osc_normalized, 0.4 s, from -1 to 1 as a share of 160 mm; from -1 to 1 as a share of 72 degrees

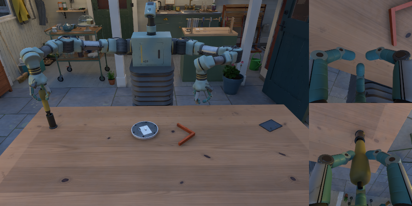R 488 -613 967, 0 0 -100, -26 -97 0, 26, tips 0 -21 146, 18 10 145, -18 12 147. L 449 289 900, 8 4 -100, 82 -57 4, 24, tips 0 20 132, 17 -10 132, -17 -10 133. Base. Camera 1533 26 1545, -86 -1 -51, 0 100 -1

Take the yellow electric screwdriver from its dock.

[-0.003, -0.002, 0.307, 0.000, 0.000, 0.000, 0.85, 0.000, 0.000, 0.000, 0.000, 0.000, 0.000, -0.006, -0.004, -0.004, 0.000, 0.000, 0.000, 0.000, 0.000, 0.000, 0.67, 0.000, 0.000, 0.000, 0.000, 0.000, 0.000, 0.000, 0.000, 0.000, 0.000, 0.000, 0.000]
